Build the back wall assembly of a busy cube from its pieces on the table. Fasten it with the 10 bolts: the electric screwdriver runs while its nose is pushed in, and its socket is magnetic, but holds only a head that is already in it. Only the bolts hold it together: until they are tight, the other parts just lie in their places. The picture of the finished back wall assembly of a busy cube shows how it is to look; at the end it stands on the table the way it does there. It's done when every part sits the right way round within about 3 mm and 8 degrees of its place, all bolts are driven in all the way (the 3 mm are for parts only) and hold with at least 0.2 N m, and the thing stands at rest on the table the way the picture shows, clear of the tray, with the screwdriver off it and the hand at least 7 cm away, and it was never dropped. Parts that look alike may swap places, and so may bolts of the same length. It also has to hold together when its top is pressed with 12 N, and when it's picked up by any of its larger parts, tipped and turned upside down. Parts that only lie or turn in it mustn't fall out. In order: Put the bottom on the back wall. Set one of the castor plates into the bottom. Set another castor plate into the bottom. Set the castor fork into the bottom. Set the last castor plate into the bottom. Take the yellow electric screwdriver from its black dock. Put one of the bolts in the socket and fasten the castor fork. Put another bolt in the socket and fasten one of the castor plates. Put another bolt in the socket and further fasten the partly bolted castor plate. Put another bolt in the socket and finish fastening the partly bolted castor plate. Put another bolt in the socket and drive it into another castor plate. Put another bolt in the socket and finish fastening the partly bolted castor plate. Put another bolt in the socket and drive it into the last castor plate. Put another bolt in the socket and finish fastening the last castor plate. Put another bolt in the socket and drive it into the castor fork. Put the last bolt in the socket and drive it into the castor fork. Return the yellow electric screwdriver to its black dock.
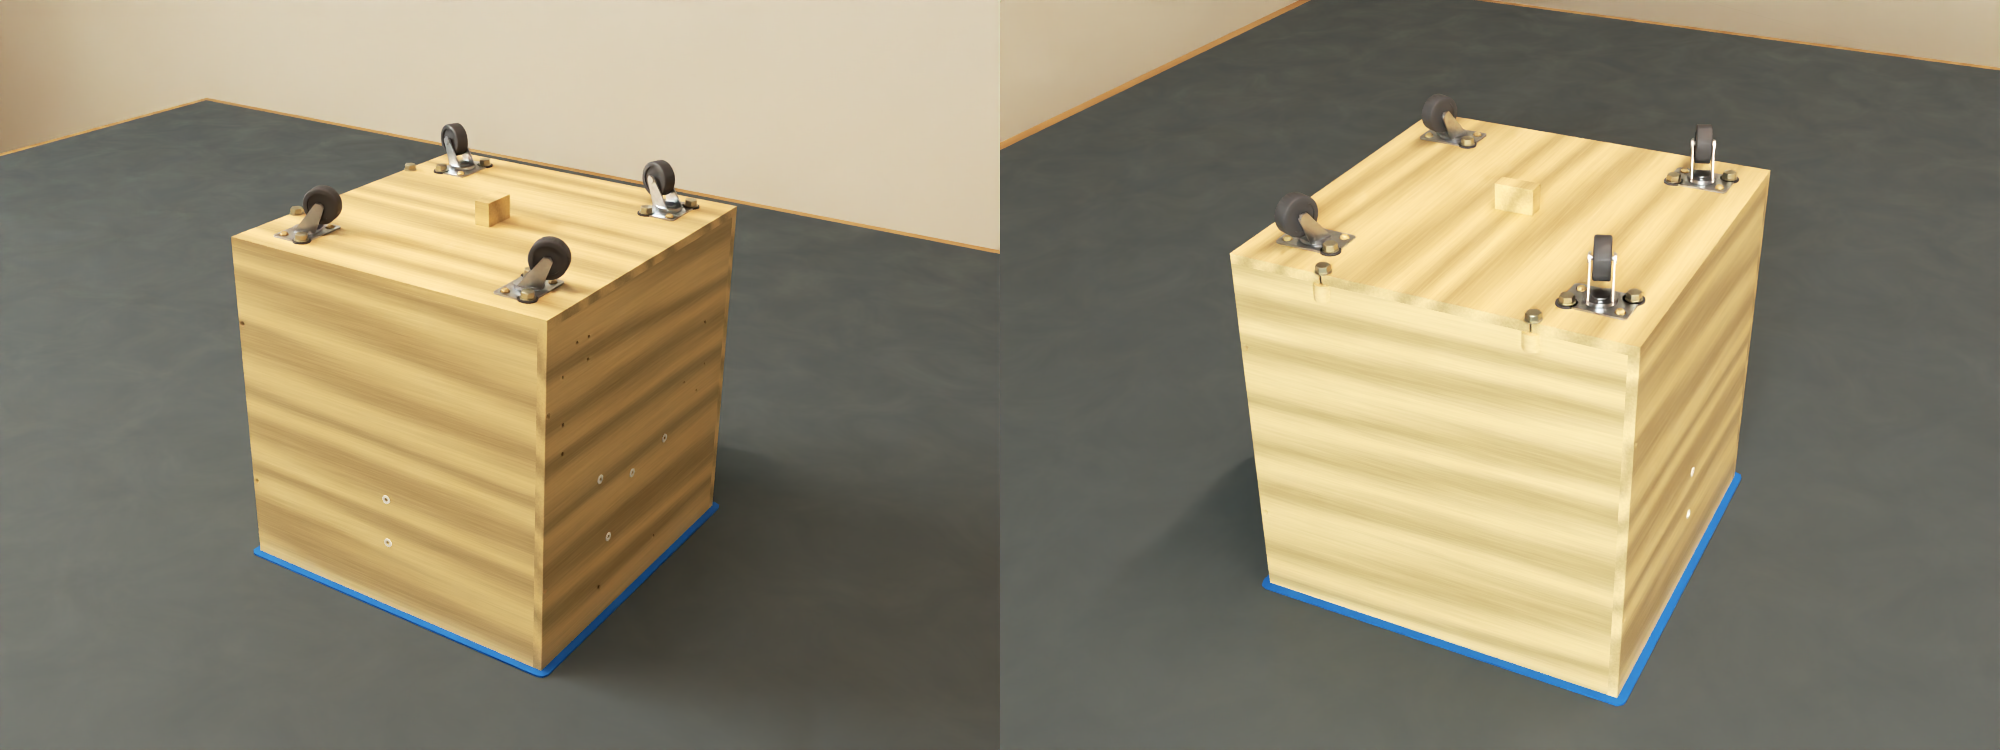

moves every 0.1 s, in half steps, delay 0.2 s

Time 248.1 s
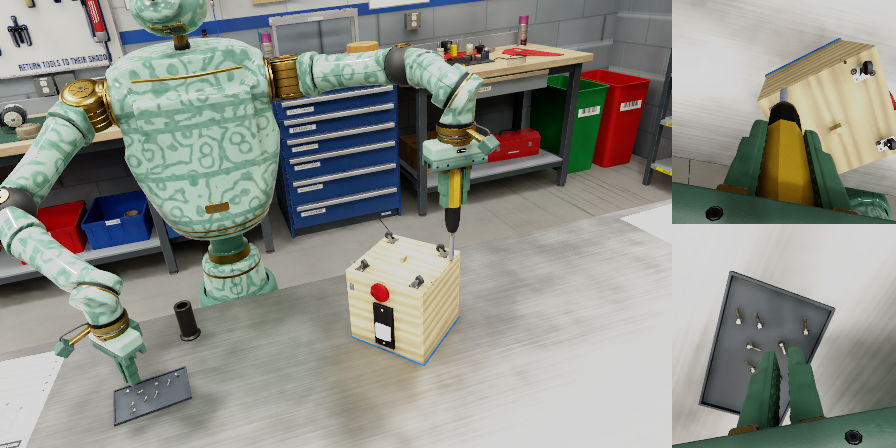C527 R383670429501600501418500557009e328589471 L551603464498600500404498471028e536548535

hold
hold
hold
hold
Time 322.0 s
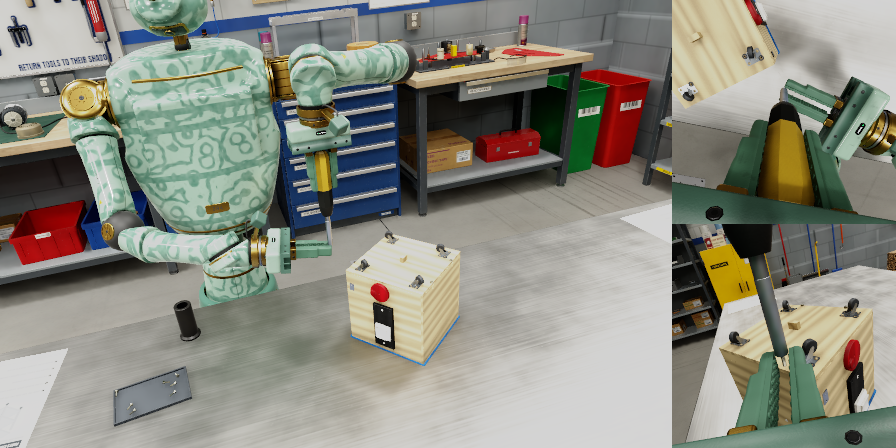C527 R487624470599511508508501400010e368618496 L489590467499600500404499472028e530544525

R497500501
R490500499
R478502497497500501500 L500494500
R461508490495498509500 L505492497
R445518483490498518500e443484460 L512492495
R427532471482496532500 L534494483
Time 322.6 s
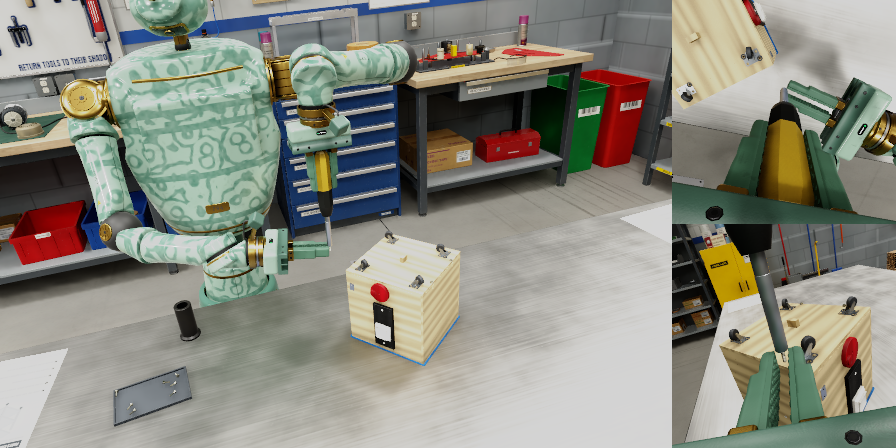C527 R485624469599511508508500400009e366618495 L489590467499600500404499472028e530544525

R418546462474492542500 L557494472
R409554455472490550500 L576498457
R404556452471488554500 L587504447
R401552448472486556500 L590506446
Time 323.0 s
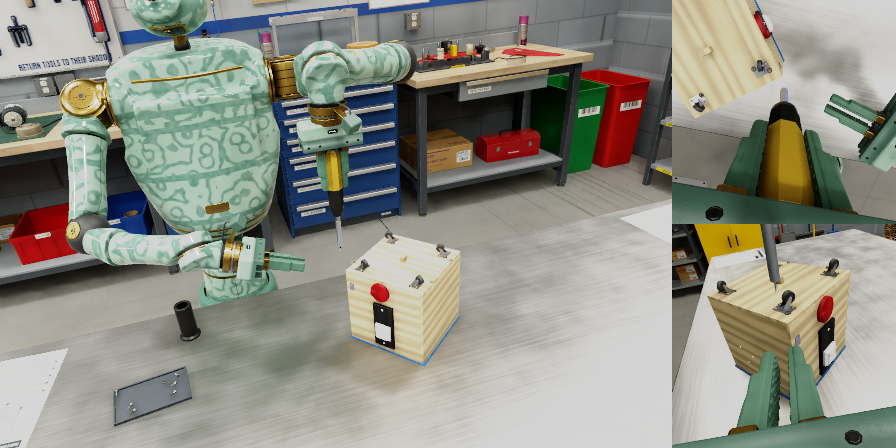C527 R470631463594534508512490401009e352612485 L496589463498600500404499472028e530545525

R398552450474482557500 L589506450
R397552454477480556500 L583510454
R397552456478478556500 L573516462
R397552454480476557500 L552522474
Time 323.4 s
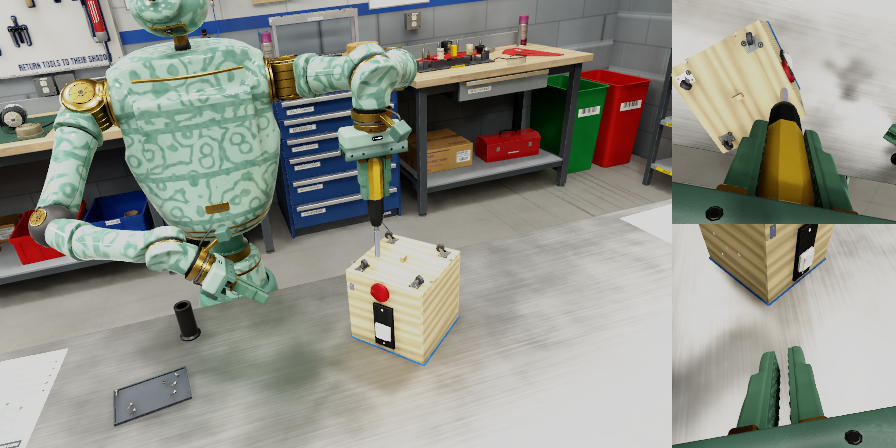C527 R449643453572569506528478407009e342601475 L515590452498600500404498472028e528548521

R397552454482476557500 L532524485
R397554454484474558500 L514520494
R401554455487474555500 L503512499
R407556455490478547500 L499506502
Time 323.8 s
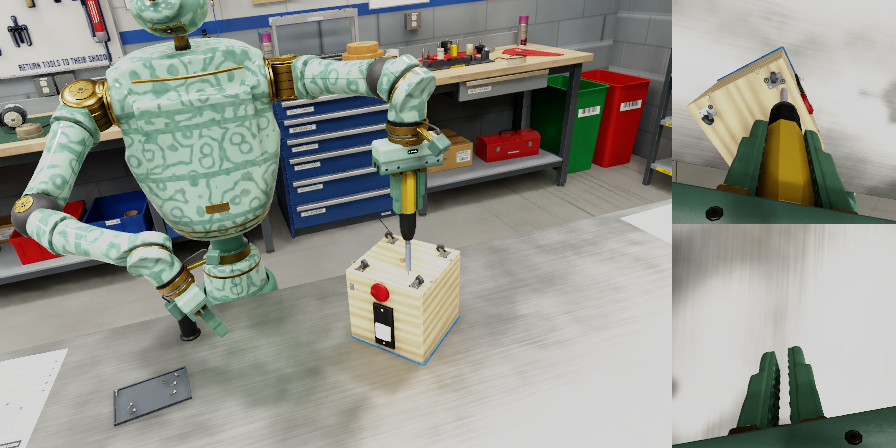C527 R427655443538593503552482416009e341593470 L527596445498600500404498472028e524551517

R418554460493484536500
R442540472495490522500 L497496501
R465524483498496512500
R483512493
